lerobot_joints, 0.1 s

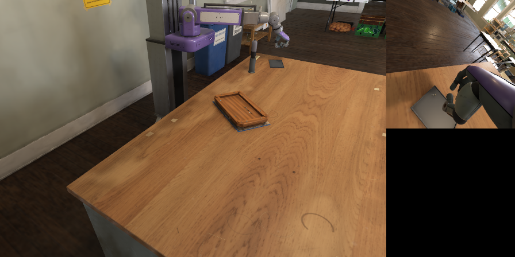R joints -28 88 80 8 -59 -13, 600 334 102, -10 -5 -99, 77 63 -11, 0, tips 18 36 104, 19 60 104, 6 37 87, -8 31 77, -17 32 68. Torso joints 595. Base. Camera 1141 -1509 698, -48 66 -58, 82 57 -2
{"j1.pos": -28.0, "j2.pos": 87.9, "j3.pos": 79.6, "j4.pos": 7.8, "j5.pos": -58.6, "j6.pos": -12.9, "grip.pos": 0, "thumb_x.pos": 17.9, "thumb_y.pos": 35.7, "thumb_z.pos": 104.2, "index_x.pos": 19.2, "index_y.pos": 60.1, "index_z.pos": 104.3, "middle_x.pos": 5.9, "middle_y.pos": 36.6, "middle_z.pos": 86.5, "ring_x.pos": -8.2, "ring_y.pos": 30.8, "ring_z.pos": 76.7, "little_x.pos": -17.4, "little_y.pos": 31.6, "little_z.pos": 67.5, "t1.pos": 595.0, "forward.pos": 0.0, "left.pos": 0.0, "turn_left.pos": 0.0}

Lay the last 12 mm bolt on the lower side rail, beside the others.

{"j1.pos": -24.8, "j2.pos": 86.3, "j3.pos": 92.4, "j4.pos": 24.1, "j5.pos": -60.6, "j6.pos": -40.0, "grip.pos": 0, "thumb_x.pos": 17.8, "thumb_y.pos": 35.5, "thumb_z.pos": 104.2, "index_x.pos": 19.1, "index_y.pos": 60.1, "index_z.pos": 104.3, "middle_x.pos": 5.8, "middle_y.pos": 36.8, "middle_z.pos": 86.9, "ring_x.pos": -8.2, "ring_y.pos": 31.5, "ring_z.pos": 77.8, "little_x.pos": -18.3, "little_y.pos": 32.2, "little_z.pos": 70.5, "t1.pos": 595.0, "forward.pos": 0.0, "left.pos": 0.0, "turn_left.pos": 0.0}
